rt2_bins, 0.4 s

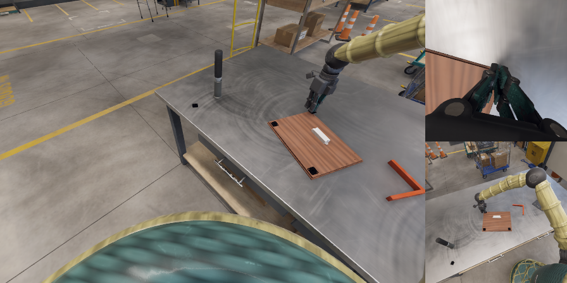R 851 -320 48, 0 1 -100, 50 -87 0, 5. Camera 126 14 565, 63 12 -77, 19 -98 0

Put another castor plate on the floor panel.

0 128 127 125 128 128 128 244
